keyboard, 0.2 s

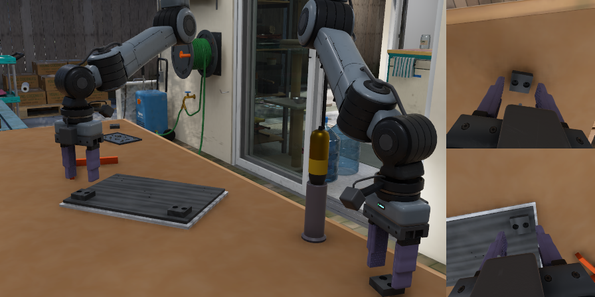R -317 329 1007, 0 100 0, -93 0 37, 52. L 260 366 653, 0 100 0, 27 0 -96, 56. Base. Camera 400, 0 26 97, 100 -1 0

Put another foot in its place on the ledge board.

L> f13
